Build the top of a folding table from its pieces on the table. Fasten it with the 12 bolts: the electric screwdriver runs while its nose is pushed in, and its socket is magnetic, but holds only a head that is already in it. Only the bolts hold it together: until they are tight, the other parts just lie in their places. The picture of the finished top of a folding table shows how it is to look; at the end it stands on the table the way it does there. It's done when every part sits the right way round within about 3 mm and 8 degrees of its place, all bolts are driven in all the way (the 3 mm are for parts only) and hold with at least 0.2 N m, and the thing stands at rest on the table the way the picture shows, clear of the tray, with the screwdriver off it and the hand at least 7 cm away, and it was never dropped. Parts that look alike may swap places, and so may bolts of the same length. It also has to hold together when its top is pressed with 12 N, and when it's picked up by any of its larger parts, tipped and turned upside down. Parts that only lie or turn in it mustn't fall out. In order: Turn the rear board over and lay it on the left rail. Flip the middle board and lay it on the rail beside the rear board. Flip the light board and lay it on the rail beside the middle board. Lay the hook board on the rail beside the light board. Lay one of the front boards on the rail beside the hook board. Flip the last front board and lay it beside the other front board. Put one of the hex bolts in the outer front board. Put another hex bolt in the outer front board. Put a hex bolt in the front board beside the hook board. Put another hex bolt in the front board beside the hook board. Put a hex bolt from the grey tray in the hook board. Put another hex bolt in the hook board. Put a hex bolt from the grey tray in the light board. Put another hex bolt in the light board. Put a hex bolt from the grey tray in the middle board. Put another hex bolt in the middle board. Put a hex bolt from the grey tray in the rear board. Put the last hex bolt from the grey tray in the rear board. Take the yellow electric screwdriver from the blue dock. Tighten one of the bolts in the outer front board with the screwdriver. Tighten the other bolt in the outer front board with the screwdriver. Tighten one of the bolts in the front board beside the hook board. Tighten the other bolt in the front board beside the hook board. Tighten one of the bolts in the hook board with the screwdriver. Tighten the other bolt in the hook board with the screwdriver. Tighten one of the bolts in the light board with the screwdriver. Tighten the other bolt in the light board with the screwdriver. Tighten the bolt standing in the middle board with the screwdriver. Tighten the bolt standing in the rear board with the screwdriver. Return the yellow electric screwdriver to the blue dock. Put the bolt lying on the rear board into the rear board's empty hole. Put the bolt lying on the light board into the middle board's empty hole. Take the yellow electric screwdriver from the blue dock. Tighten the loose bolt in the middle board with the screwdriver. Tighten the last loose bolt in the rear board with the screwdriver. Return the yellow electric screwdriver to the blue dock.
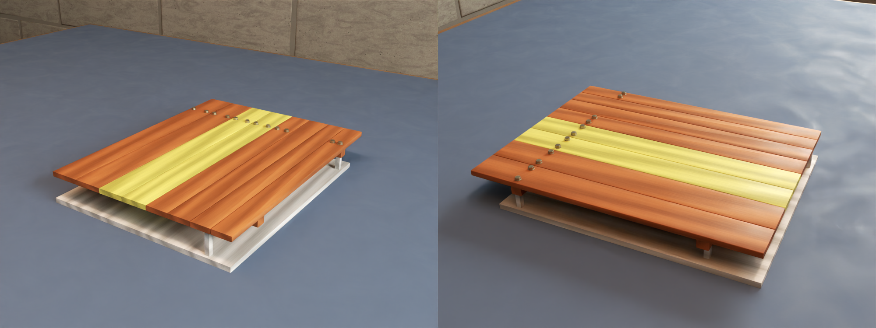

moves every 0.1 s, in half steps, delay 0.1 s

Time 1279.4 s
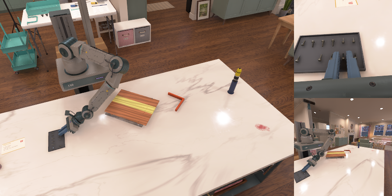C545 R356759432419550469463499593012e456669486

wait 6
R498502500
hold
R498500500
hold
R498502500
R498504500
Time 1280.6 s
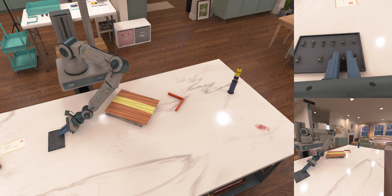C545 R356759432419550469463499593012e456669486

hold
hold
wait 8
R500504500500500498488
hold
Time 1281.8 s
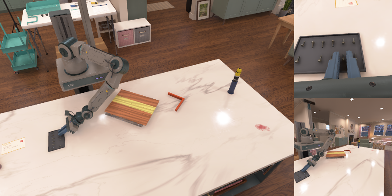C545 R356759432419550469463499593012e455669486

hold
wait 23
R500500500
R500488500
R502468500
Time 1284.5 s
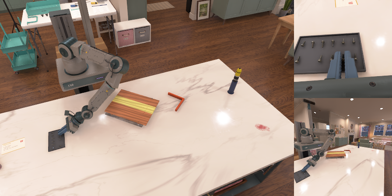C545 R356759432420551469463499593006e455669486

R511448504500500498500
R524440511503498494500
R551452522507494487500
R577472535508492479500
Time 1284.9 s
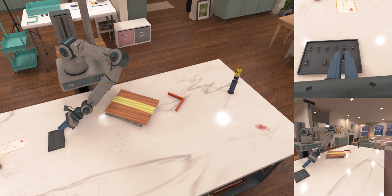C545 R360749434422554468462499593006e456658488

R595488538511490476500
R601496537511490476500
R602500540513490476500
R604502542513490474500
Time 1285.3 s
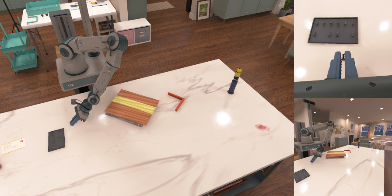C545 R379746442434568467455500589006e455638496

R604502542513490474500
R604502544515490474500
R602502544515490474500
R600502543515488474500
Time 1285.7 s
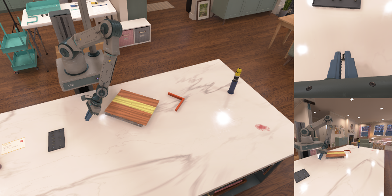C545 R401746451450582470449500586006e449620500

R602500544515488476500
R606500544517490477500
R604500544517490477500
R600498541517490475500
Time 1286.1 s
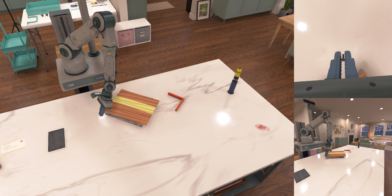C545 R423746460467592476442500581006e441610500

R600496541517490477500
R602496542519490477500
R604496544519490477500
R604498544519490477500
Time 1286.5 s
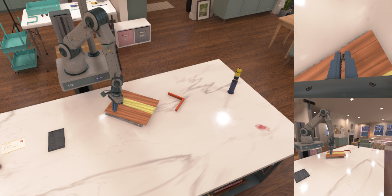C545 R444745469484598486436501577006e434604495

R602498544521490477500
R600500541521490477500
R600498543521490477500
R601498548520490479500
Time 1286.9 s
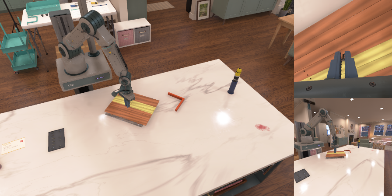C545 R465745478500600499430501572006e430606487

R601496548520490479500
R601496546522490480500e498540457
R599496545522490480500
R593498544522490482500
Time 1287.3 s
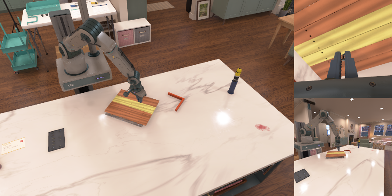C545 R486744488514598514425501566006e429612479

R575506536517492485500
R554516525512494488500
R530524514
R513528507503498496500
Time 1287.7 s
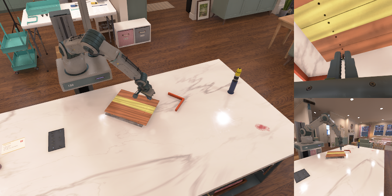C545 R500745495522594525422501562006e431622472

R502520502
hold
hold
hold
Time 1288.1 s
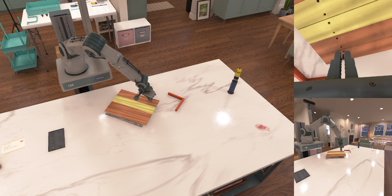C545 R501748495523594526421502562006e432626471

R500500500
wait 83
R498506500
R498510502498500500500
hold
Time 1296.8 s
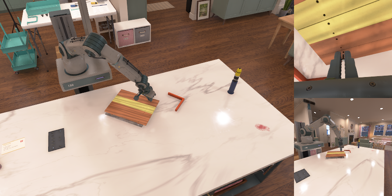C545 R501749495523594526421502562006e432626471

hold
hold
hold
hold
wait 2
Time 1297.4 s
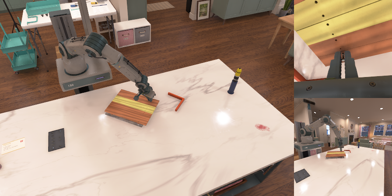C545 R501750495523594525421502562006e433626471

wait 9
R500502500
R500506500
R500510500
hold
hold
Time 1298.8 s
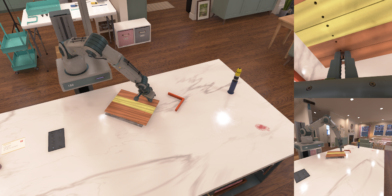C545 R501751495523594525421502562006e433627471

R498500500
hold
hold
hold
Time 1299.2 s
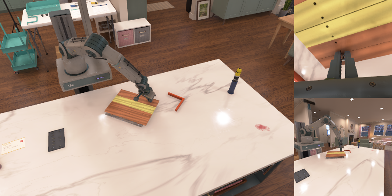C545 R501751495523594525421502562006e434627471

hold
hold
hold
hold
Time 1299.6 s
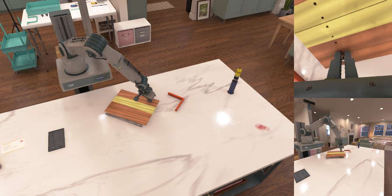C545 R501751495523594525421502562006e434627471

hold
hold
hold
hold
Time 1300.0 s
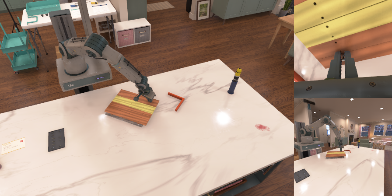C545 R501751495523594525421502562006e434627471

hold
hold
hold
hold
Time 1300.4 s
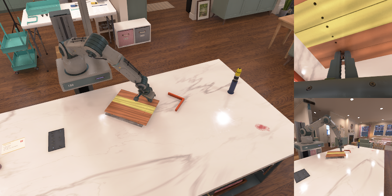C545 R501751495523594525421502562006e434627471

hold
hold
hold
hold
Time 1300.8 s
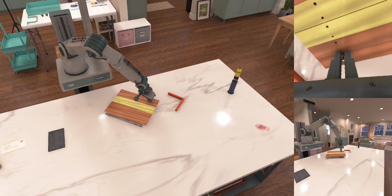C545 R501751495523594525421502562006e434627471

hold
hold
hold
hold
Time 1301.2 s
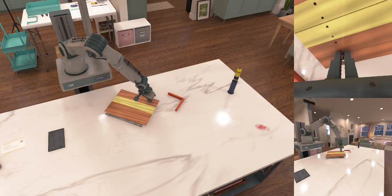C545 R501751495523594525421502562006e434627471

hold
hold
hold
hold
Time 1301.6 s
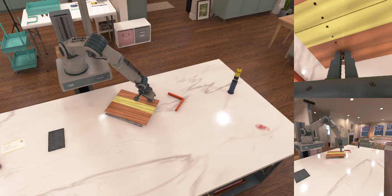C545 R501751495523594525421502562006e434627471

hold
hold
hold
hold
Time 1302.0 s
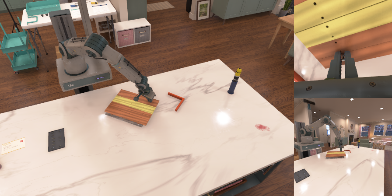C545 R501751495523594525421502562006e434627471

hold
hold
hold
hold
